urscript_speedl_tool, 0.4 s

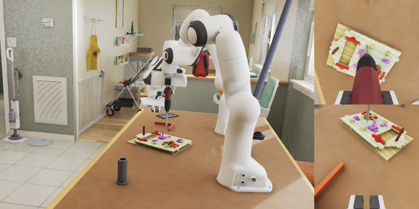R 18 481 1992, 15 47 -87, -96 -13 -24, 8. L 77 305 1737, 0 100 1, 99 1 -16, 34. Camera 590, 1 22 98, 100 -4 0

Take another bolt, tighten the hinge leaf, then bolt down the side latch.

speedl(in_tool([-0.106, -0.115, -0.164, 0.15, -0.71, -0.26]), a=5) # right
rq_move(199) # right
speedl(in_tool([-0.028, 0.051, 0.056, 0.00, 0.00, 0.00]), a=5) # left
rq_move(255) # left
